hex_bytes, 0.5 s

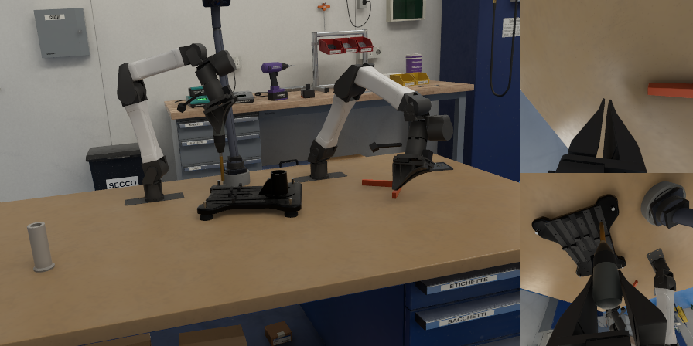R -149 257 1536, 38 92 -6, 17 0 99, 37. L 376 435 1377, -26 89 -38, 64 45 62, 7. Camera 1251, -2 26 97, 100 6 0

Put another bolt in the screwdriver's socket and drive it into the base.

800800800800800800A22769D2261467173D963E8A
